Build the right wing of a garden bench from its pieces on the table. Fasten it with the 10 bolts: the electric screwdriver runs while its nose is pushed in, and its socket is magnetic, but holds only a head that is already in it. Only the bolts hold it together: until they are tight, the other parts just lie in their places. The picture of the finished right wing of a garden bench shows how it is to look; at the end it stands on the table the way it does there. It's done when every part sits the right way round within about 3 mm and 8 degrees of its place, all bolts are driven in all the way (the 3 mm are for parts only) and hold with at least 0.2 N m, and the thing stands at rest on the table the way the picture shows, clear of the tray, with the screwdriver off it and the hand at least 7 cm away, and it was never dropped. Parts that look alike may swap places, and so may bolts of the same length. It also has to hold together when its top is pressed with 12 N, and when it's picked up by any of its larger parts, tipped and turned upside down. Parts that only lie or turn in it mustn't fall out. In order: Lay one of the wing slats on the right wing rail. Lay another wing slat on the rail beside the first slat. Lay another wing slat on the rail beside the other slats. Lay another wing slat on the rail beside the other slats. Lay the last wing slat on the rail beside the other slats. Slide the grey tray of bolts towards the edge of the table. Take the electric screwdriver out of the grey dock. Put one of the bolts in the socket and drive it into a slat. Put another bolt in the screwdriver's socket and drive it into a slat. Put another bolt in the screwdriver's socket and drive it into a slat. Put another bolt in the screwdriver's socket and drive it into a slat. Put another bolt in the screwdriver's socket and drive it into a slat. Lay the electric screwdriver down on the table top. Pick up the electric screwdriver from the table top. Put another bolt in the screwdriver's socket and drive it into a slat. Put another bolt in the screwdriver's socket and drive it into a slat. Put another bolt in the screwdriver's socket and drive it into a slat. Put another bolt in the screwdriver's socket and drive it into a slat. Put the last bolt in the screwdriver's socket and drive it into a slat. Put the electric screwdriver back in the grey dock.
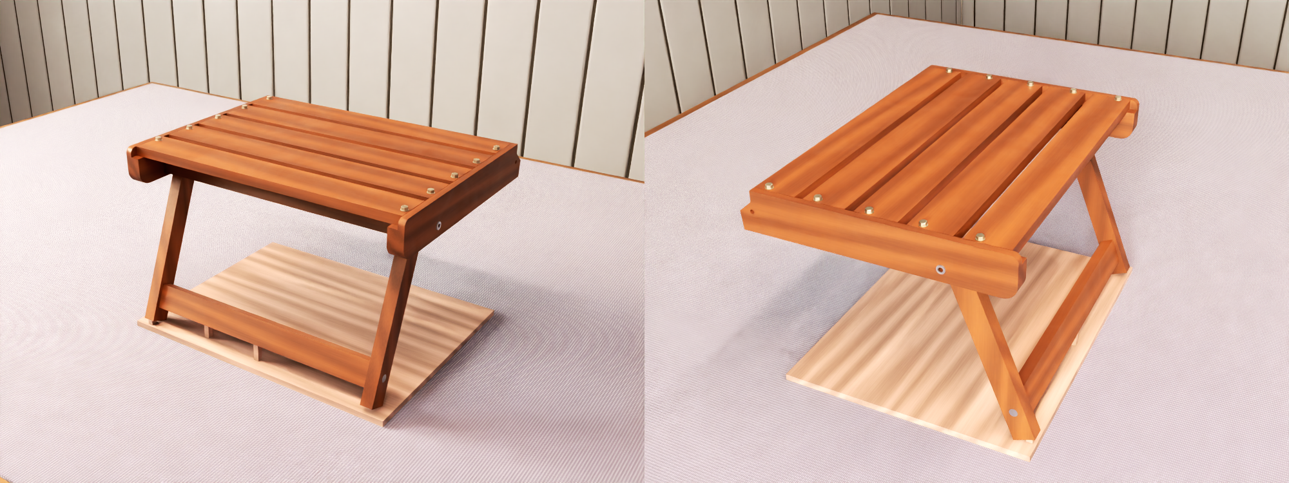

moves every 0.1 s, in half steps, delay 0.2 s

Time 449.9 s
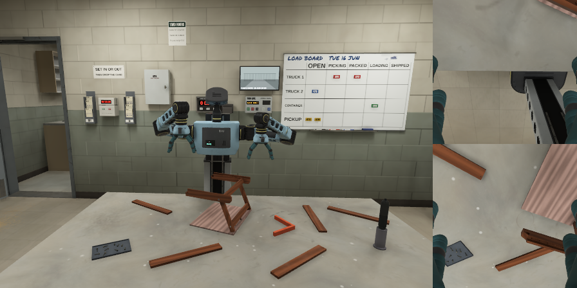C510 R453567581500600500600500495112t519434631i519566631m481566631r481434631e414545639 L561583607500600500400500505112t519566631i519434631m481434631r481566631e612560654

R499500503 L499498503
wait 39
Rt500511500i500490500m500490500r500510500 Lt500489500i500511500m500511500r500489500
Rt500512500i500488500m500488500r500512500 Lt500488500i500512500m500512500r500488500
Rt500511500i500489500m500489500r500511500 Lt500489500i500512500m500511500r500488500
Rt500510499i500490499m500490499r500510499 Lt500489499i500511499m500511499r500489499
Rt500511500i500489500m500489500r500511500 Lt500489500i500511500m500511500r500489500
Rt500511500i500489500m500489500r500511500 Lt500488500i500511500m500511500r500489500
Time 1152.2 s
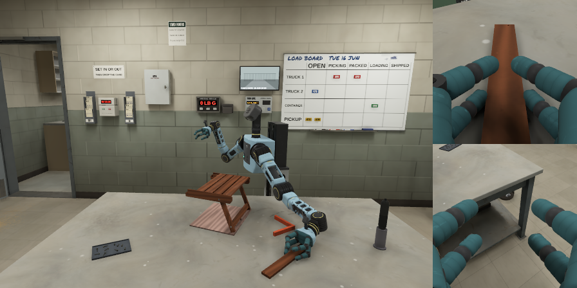C510 R463575754443534425421500561045t518469631i519531631m481531631r481469631e523627802 L574649480428524435433500574000t519508627i519494626m481477631r481524632e592628588

Lt500496499i500506497m500526490r500472489
Lt500497499i500505498m500525491r500473490
Lm500524491r500474490
Li500504498m500523491r500475490
Lt500498499i500504498m500522492r500476491
Li500503498
hold
Li500503499m500521493r500477492
Lt500498499m500522492
Lr500476491
Li500504498
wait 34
Le485500495
hold
hold
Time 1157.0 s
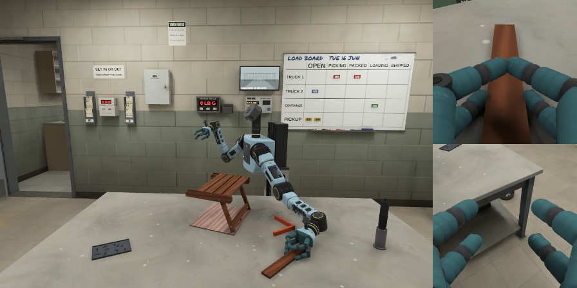C510 R463575754443534425421500561045t518469631i519531631m481531631r481469631e523627802 L574649480428524435433500574000t519508627i519495626m481477631r481525632e592628588

hold
R502498499
hold
hold
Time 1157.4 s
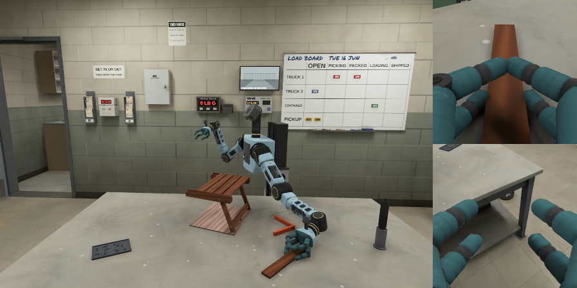C510 R463575754443534425421500561045t518469631i519531631m481531631r481469631e523627802 L574649480428524435433500574000t519508627i519495626m481477631r481525632e590628588

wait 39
L502504499
L502502499
L502498499
L503494501
L503486501
L501474502
L499460503
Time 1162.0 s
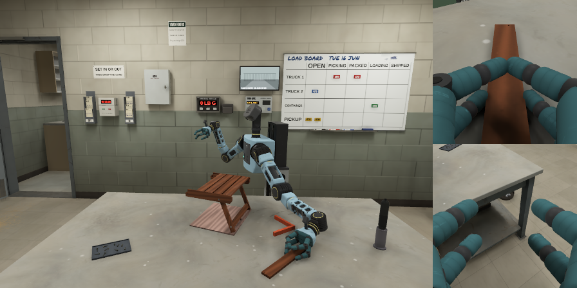C510 R463575754443534425421500561045t518469631i519531631m481531631r481469631e523627802 L575649480428525435433500574000t519508627i519495626m481477631r481524632e590628588

L492448508497502499500
L485436515497506499500
L468428528496510500500
L457420542493514499500
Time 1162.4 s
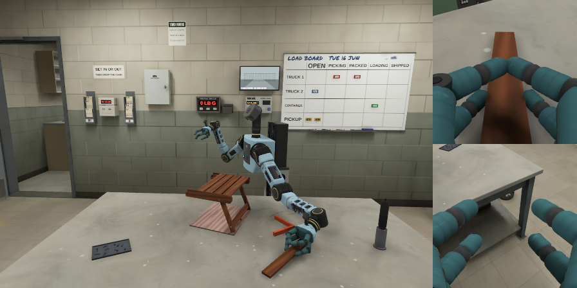C510 R463575754443534425421500561045t518469631i519531631m481531631r481469631e523627802 L574643480428525435433501574000t519508627i519495626m481477631r481524632e591629589

L444416554491518499500
L439414562488522498500
L434414565488524498500
L432414565488526498500
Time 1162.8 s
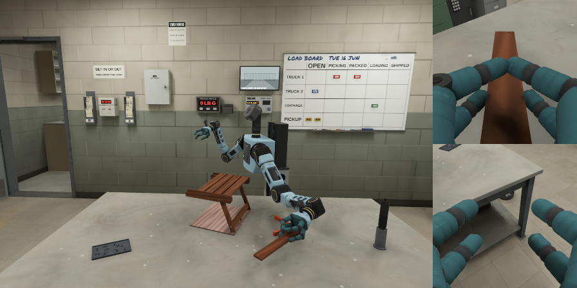C510 R463575754443534425421500561045t518469631i519531631m481531631r481469631e523627802 L566629487424524440439504579000t519508627i519495626m481477631r481524632e590634593

L432414565488526498500
L432414565487526499500
L432412565487526499500
L432412565487524499500
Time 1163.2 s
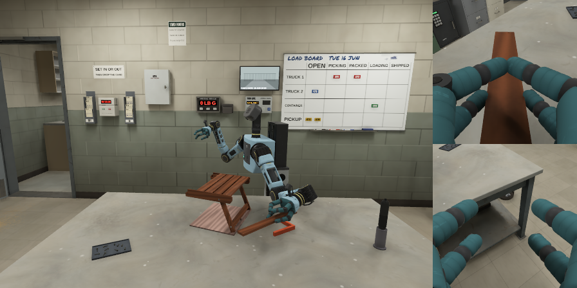C510 R463575754443534425421500561045t518469631i519531631m481531631r481469631e523627802 L554615498417522449450511586000t519508627i519495626m481477631r481524632e589635594

L432412565487524501500
L432414565487524501500
L432414565486524502500e495484483
L435414566486524502500
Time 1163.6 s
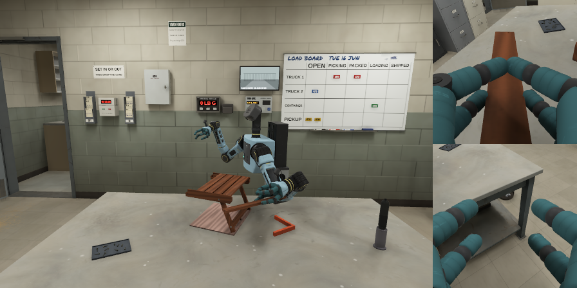C510 R463575754443534425421500561045t518469631i519531631m481531631r481469631e523627802 L542600509411519459462518591000t519508627i519495626m481477631r481524632e587634593

L433414567486524502500
L433414567486524502500
L430418566487524501500
L429428569486524502500
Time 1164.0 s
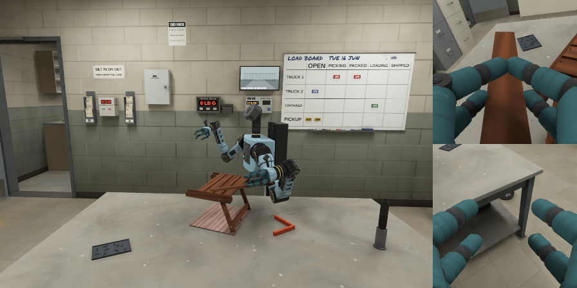C510 R463575754443534425421500561045t518469631i519531631m481531631r481469631e523627802 L530586520406516470475525593000t519508627i519495626m481477631r481524632e586631589

L428442571486524504500
L426460572486522504500
L429476569488520503500
L437488561491516504500
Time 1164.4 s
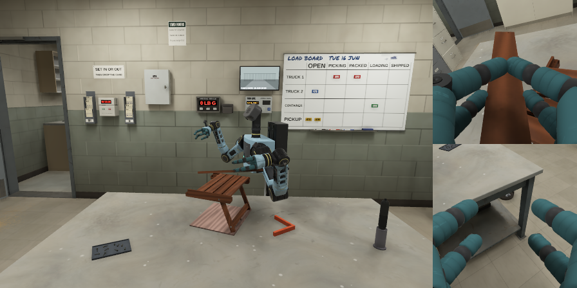C510 R463575754443534425421500561045t518469631i519531631m481531631r481469631e523627802 L517574532403514482487533594000t519508627i519495626m481477631r481524632e584628586

L453496548493512503500
L470498532494508502500
L485498517
L495498509
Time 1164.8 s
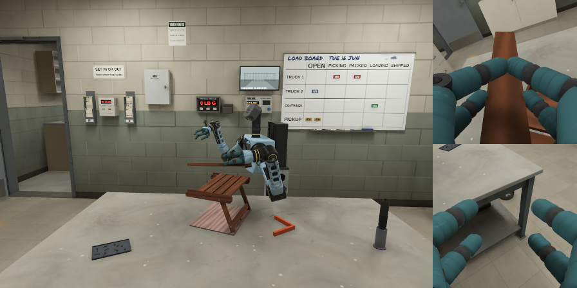C510 R463575754443534425421500561045t518469631i519531631m481531631r481469631e523627802 L507572542401512490495538593000t519508627i519495626m481477631r481524632e582628586

hold
hold
hold
hold
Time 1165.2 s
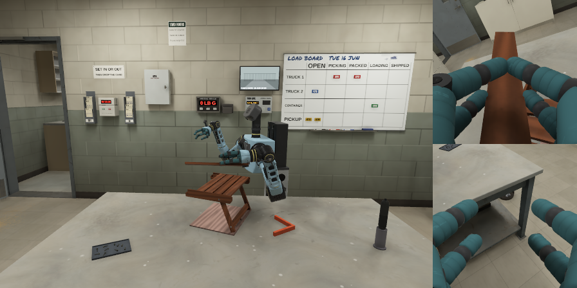C510 R463575754443534425421500561045t518469631i519531631m481531631r481469631e523627802 L505572543401511491496538592000t519508627i519495626m481477631r481524632e582628586

hold
B502498502
B505495505
B509491509
B513488514
B517484518
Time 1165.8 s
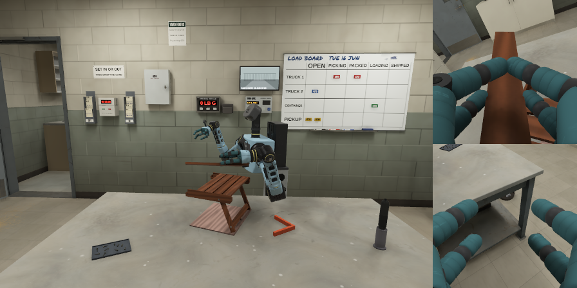C510 R460575754444534425420500560045t518469631i519531631m481531631r481469631e520627803 L505572544401511490495538592000t519508627i519495626m481477631r481524632e581628588

B521480521
B525477525
B528474529
B531470532
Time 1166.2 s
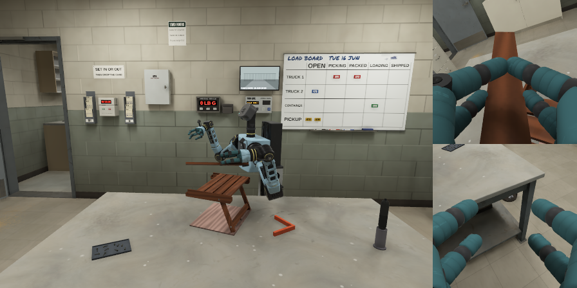C510 R447575753449534421416500555045t518469631i519531631m481531631r481469631e503627805 L506572546402511483489538592000t519508627i519495626m481477631r481524632e578628595

B535467535
B538465539
B541463542
B544461544
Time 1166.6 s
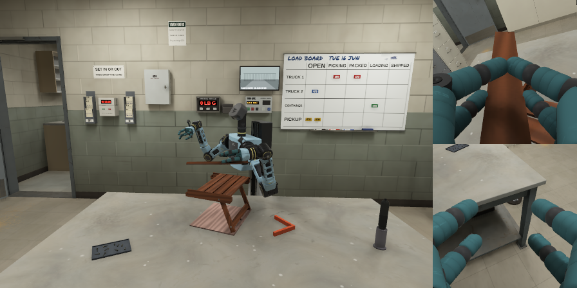C510 R425575750457534416411500545045t518469631i519531631m481531631r481469631e476627808 L505572551404511473479538590000t519508627i519495626m481477631r481524632e573628607

B546458546
B548456548
B550455550
B552454552
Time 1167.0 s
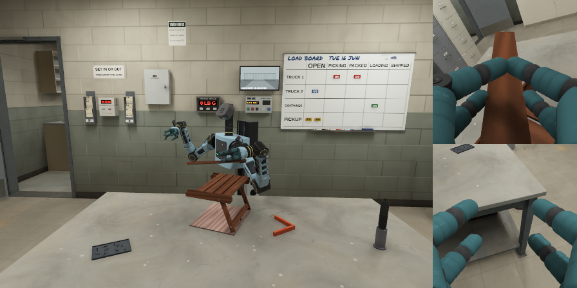C510 R397575743470534411405500532045t518469631i519531631m481531631r481469631e439627807 L504572557409511460467538586000t519508627i519495626m481477631r481524631e563628622

B553453553
B554452554
B555451555
B555451556
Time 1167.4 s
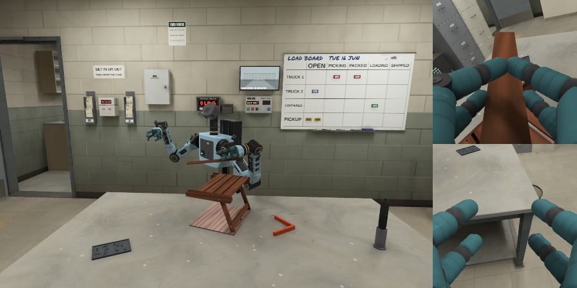C510 R367575729484534407401500517045t518469631i519531631m481531631r481469631e397627800 L502572563417511446453538580000t519508627i519495626m481477631r481524631e550628636

B555451555
B555451555
B554451554
B553452553
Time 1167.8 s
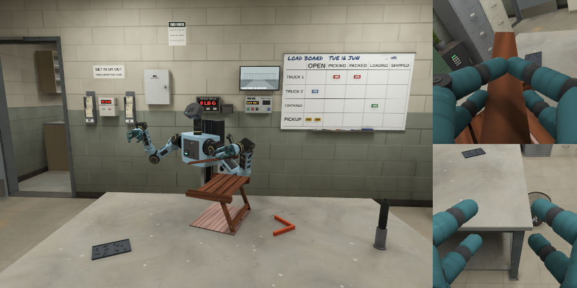C510 R337575710500534406400500500045t518469631i519531631m481531631r481469631e356627785 L499572569427511432441539571000t519508627i519495626m481477631r481524631e534628650

B552454552
B551455551
B549456550
B547458547
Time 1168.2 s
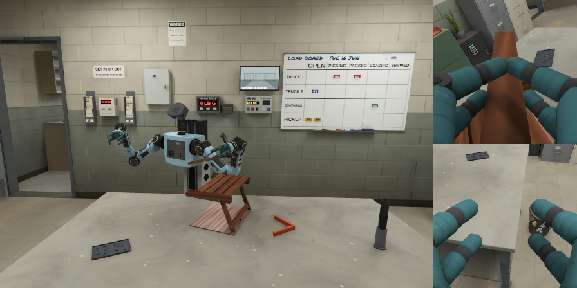C510 R313575688515534407401500484045t518469631i519531631m481531631r481469631e319627764 L495572574439511422430539560000t519508627i519495626m481477631r481524631e517628659

B545460545
B542462542
B539464539
B535467536
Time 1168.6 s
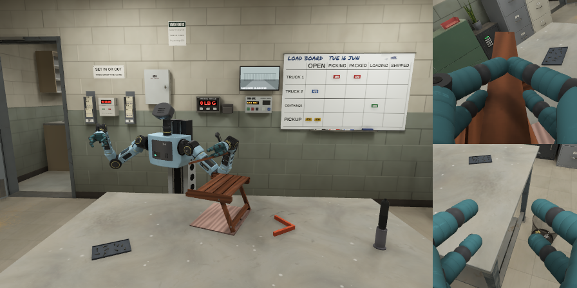C510 R295575665528534410405500470045t518469631i519531631m481531631r481469631e291627742 L491572578450511414422539550000t519508627i519495626m481477631r481524631e501628665

B532470533
B529473530
B526476527
B522479523
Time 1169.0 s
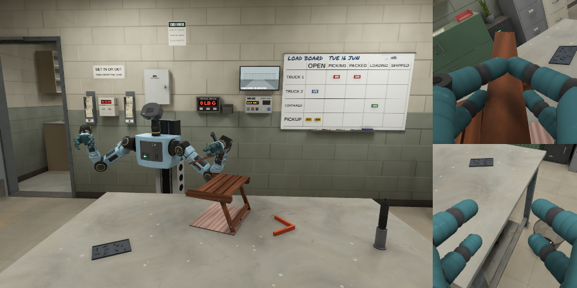C510 R285575649536534413408500462045t518469631i519531631m481531631r481469631e276627728 L488572581458511410418539543000t519508627i519495626m481477631r481524631e491628668

B518483518
B514486514
B510490511
B506494507
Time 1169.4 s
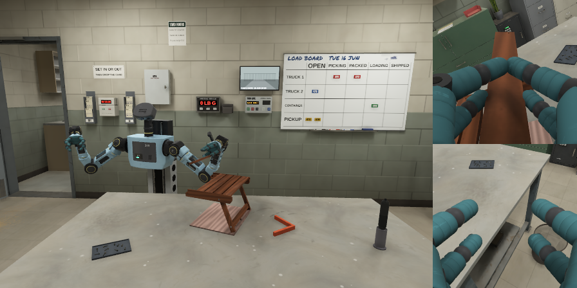C510 R278575636542534416411500455045t518469631i519531631m481531631r481469631e262627712 L486572582465511407415539537000t519508627i519495626m481477631r481524631e481628670

hold
hold
hold
hold
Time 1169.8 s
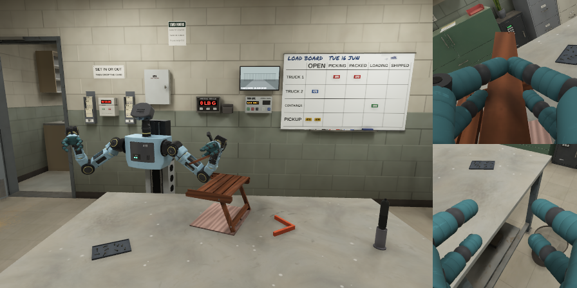C510 R277575634543534416411500454045t518469631i519531631m481531631r481469631e260627709 L486572583466511407415538536000t519508627i519495626m481477631r481524631e480629670

hold
hold
hold
hold
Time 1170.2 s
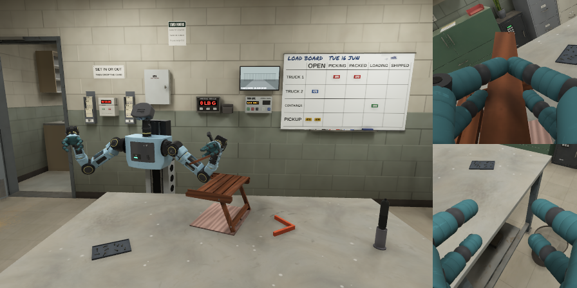C510 R277575634543534416411500454045t518469631i519531631m481531631r481469631e260627709 L486572583466511407415538536000t519508627i519495626m481477631r481524631e480628670

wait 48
L499500503
L498506501501500502500
L497514499503500501500
L495530498506500504500
L494544496509498507500
L494562496512498508500
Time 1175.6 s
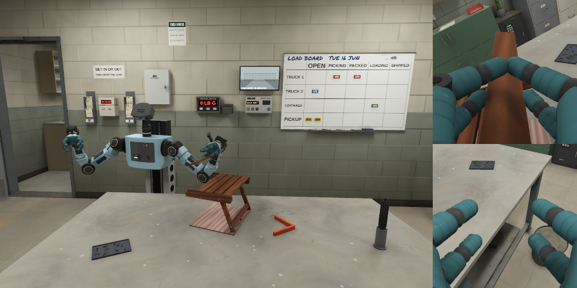C510 R277575634543534416411500454045t518469631i519531631m481531631r481469631e260627709 L485575582466512407414537536000t519508627i519495626m481477631r481524631e479630671

L493572494512500508500
L493574494511500506500
L494568496509500505500
L495556498506500504500
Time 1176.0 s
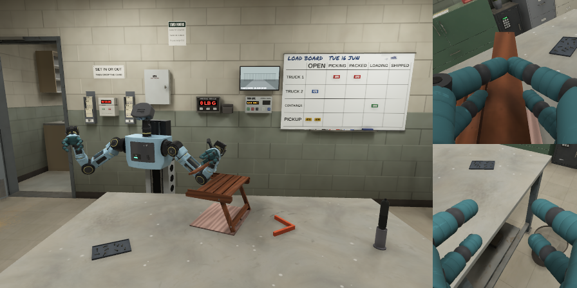C510 R277575634543534416411500454045t518469631i519531631m481531631r481469631e260627709 L484586581466517408413530538000t519508627i519495626m481477631r481524631e476634674

L498542501
L501528502
L501518502
hold
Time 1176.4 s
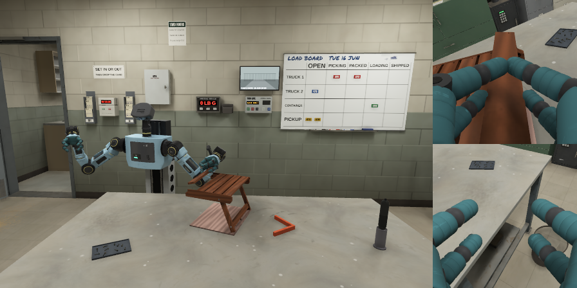C510 R277575634543534416411500454045t518469631i519531631m481531631r481469631e260627709 L484595580466519408412528539000t519508627i519495626m481477631r481524631e472638676

hold
hold
hold
hold
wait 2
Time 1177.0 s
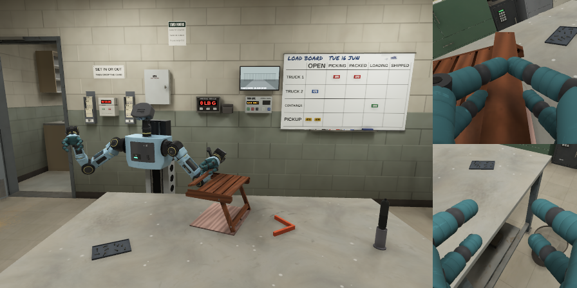C510 R277575634543534416411500454045t518469631i519531631m481531631r481469631e260627709 L484596580466519408412528539000t519508627i519495626m481477631r481524631e472638676

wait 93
L500502504
L501508508501498502500
L502514510
L502518510502500504500
L500518506
L502514504
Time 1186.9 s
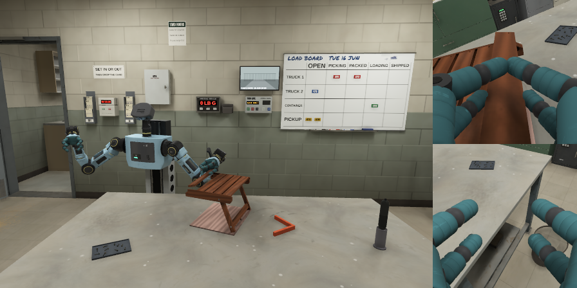C510 R277575634543534416411500454045t518469631i519531631m481531631r481469631e260627709 L484598581466519408412527538000t519508627i519495626m481477631r481524631e470640677

L500510500
hold
L497502499
L497500499
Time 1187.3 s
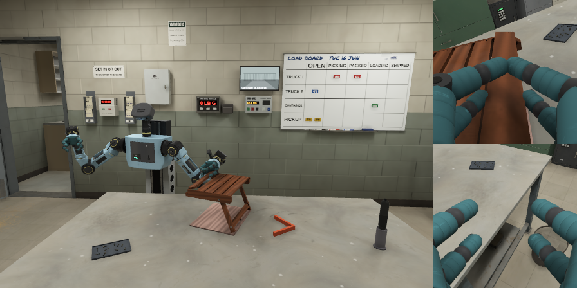C510 R277575634543534416411500454045t518469631i519531631m481531631r481469631e260627709 L484600581465519408412526539000t519508627i519495626m481477631r481524631e469641678

hold
L500498500
hold
hold
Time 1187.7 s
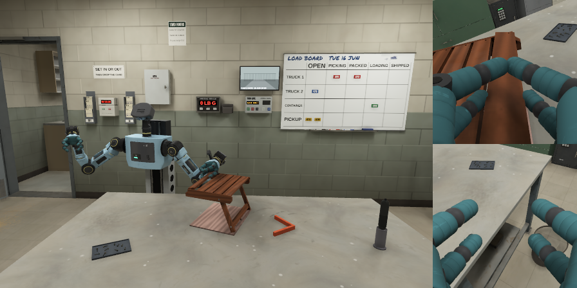C510 R277575634543534416411500454045t518469631i519531631m481531631r481469631e260627709 L484601581465519408412526539000t519508627i519495626m481477631r481524631e469641678

hold
hold
hold
hold
hold
hold
hold
hold
L498498501
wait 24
L500500500
hold
L501504502
L499506503498498501500
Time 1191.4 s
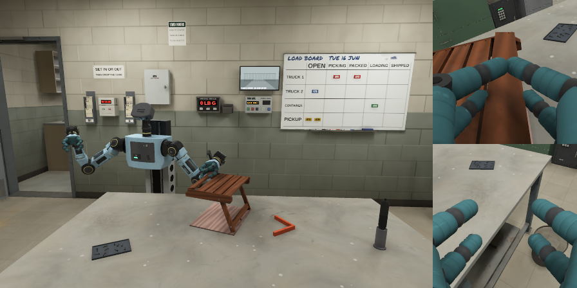C510 R277575634543534416411500454045t518469631i519531631m481531631r481469631e260627709 L484601580465519408412526539000t519508627i519495626m481477631r481524631e469640678

L499506503
L499506503496498502500t500497499i500504498m500521492r500478492
Lt500498500i500502500m500520493r500480493
L501504502m500519494r500481494
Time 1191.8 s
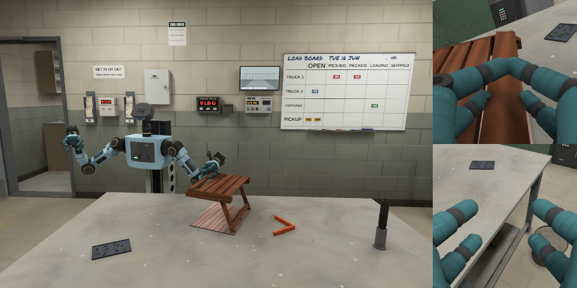C510 R277575634543534416411500454045t518469631i519531631m481531631r481469631e260627709 L484602580466519408411526538000t519507627i519497625m481480630r481521631e469641678

Lt500499500i500500501m500517494r500482494
Lt500509504i500487506m500503501r500496501
Lm500505500r500494500
Li500489504m500506500r500493500
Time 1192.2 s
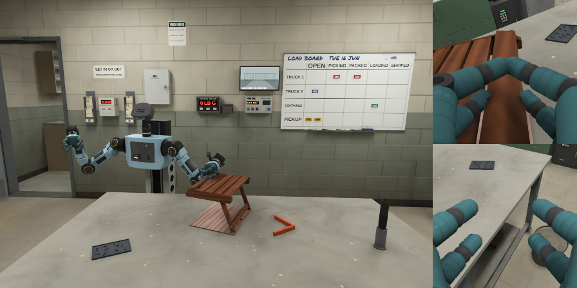C510 R277575634543534416411500454045t518469631i519531631m481531631r481469631e260627709 L484602580466517407411526537000t519508628i519495627m481479631r481521631e468642678

Lm500508499r500491499
Lm500509498
Lm500510498r500490498
Lm500511498r500489497
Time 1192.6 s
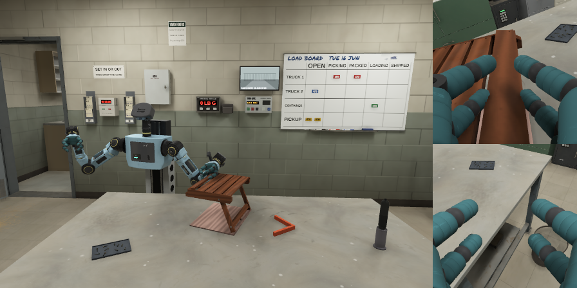C510 R277575634543534416411500454045t518469631i519531631m481531631r481469631e260627709 L484602581466518407411526537015t519515631i519484631m481479632r481521633e468642678

Lm500509498r500490497
hold
hold
Lm500500499
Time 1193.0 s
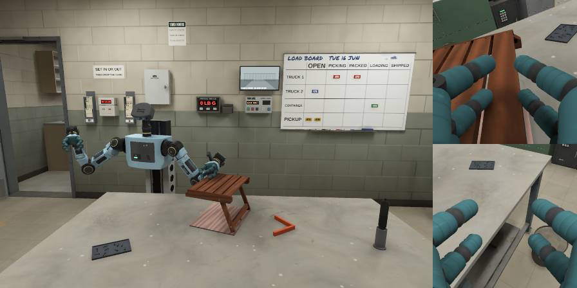C510 R277575634543534416411500454045t518469631i519531631m481531631r481469631e260627709 L484602581466517408411526537015t519516631i519484631m481485631r481516631e468642678

Lm500498500
hold
Lm500498500
hold
hold
hold
Lr500497498
hold
hold
Lr500497499
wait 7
Lr500497500
hold
hold
hold
hold
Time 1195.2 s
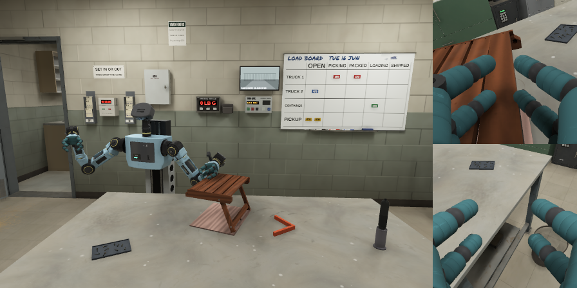C510 R277575634543534416411500454045t518469631i519531631m481531631r481469631e260627709 L484602580466517407411526537015t519516631i519484631m481484631r481516631e468642678

hold
hold
hold
hold
hold
Lr500497499
hold
hold
hold
Lr500497498
hold
hold
hold
Lr500497499
hold
hold
Lr500497500
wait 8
L501498502
L501496502t500503500i500498500m500498500r500499499
L499492503
L499486503i500498500r500500499
L498476501t500506500i500494500m500494500r500506500
L499468498504500498500t500502500i500497500m500498500r500504500
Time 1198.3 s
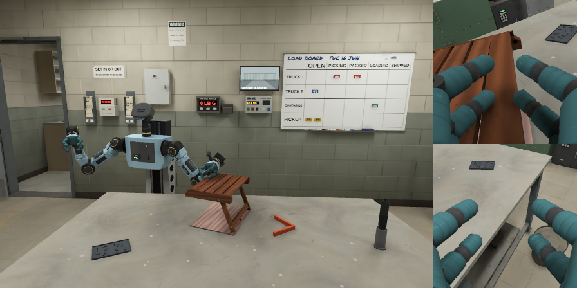C510 R277575634543534416411500454045t518469631i519531631m481531631r481469631e260627709 L484601581466517407411526537019t519518631i519483631m481482631r481516631e468642678

L502464488509498496500t500509500i500491500m500491500r500511501
L506464478517496493500t500502500i500497500m500498500r500504500
L511470463524492490500t500506500i500493500m500493500r500508500
L514478451531490487500i500496500
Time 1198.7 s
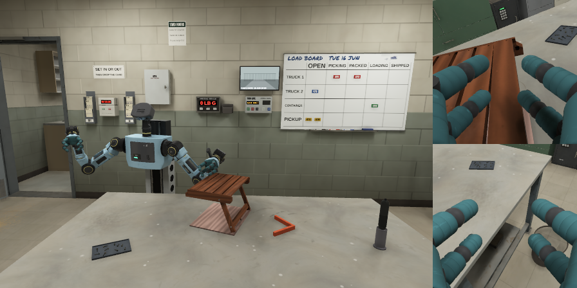C510 R277575634543534416411500454045t518469631i519531631m481531631r481469631e260627709 L484596579467523408411526538032t519525631i519476631m481476631r481523631e473637675

L515484442535488485500r500504500
L517486437539488484500
L516490439539486484500
L516494444535488485500
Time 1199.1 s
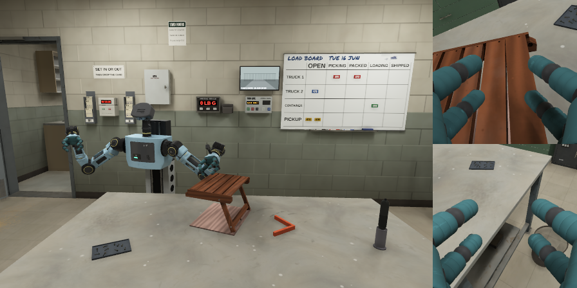C510 R277575634543534416411500454045t518469631i519531631m481531631r481469631e260627709 L487594569475543413411525538039t519528631i519472631m481472631r481528631e483623669

L514502455530490488500
L510510468522492491500
L508518482513494495500
L504522494
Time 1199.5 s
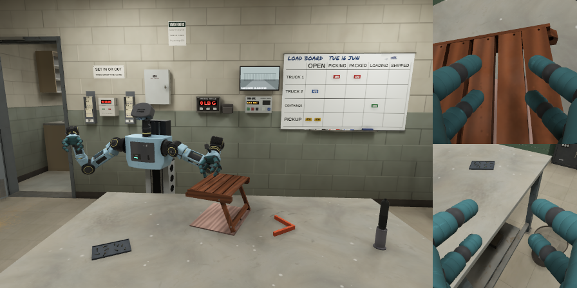C510 R277575634543534416411500454045t518469631i519531631m481531631r481469631e260627709 L489594561482559421411524538039t519528631i519472631m481472631r481528631e488611664

L502520499e501502508
L501516502
hold
hold
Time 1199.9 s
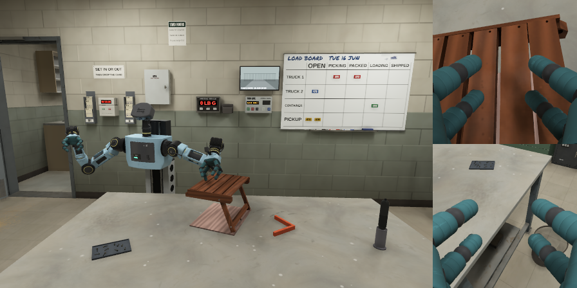C510 R278575634543534416411500454045t518469631i519531631m481531631r481469631e260627709 L490598559485562423410524537039t519528631i519472631m481472631r481528631e489608663

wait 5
L498500501
L498502501
L498504501
L499506503
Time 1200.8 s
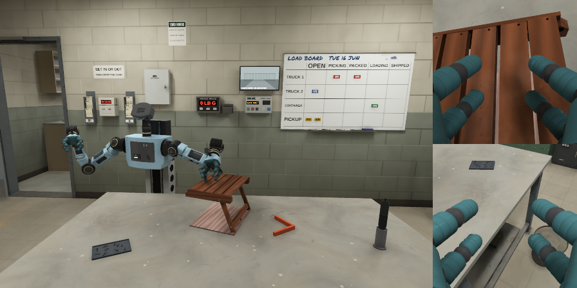C510 R277575634543534416411500454045t518469631i519531631m481531631r481469631e260627709 L490599559485562423410524537039t519528631i519472631m481472631r481528631e489608664

L499506503
hold
L501500502502500499500
L501500502
